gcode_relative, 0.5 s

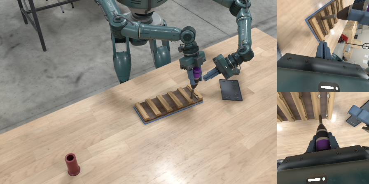R 580 112 146, 37 17 -91, -43 90 0, 36. L 510 199 85, -6 -78 -62, -44 -54 72, 2. Base. Camera 1403 -338 949, -70 16 -70, 22 98 1

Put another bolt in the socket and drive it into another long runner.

T1 G91 G1 X-0.6 Y0.5 Z-1.3 A0.0 B0.0 C0.0 S0.0
T2 G91 G1 X-10.1 Y-41.5 Z15.2 A-18.2 B-35.3 C-12.4 S3.6
